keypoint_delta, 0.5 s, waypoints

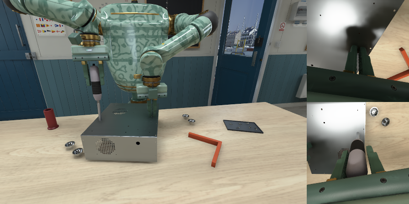R -209 110 506, 2 100 -8, -99 1 -16, 36. L -9 247 525, 0 100 0, 99 0 15, 6. Base. Camera 364, 0 35 94, 100 1 0

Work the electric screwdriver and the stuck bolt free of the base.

R501501499499499500499499500 L502508500496501501505501502 B500500500
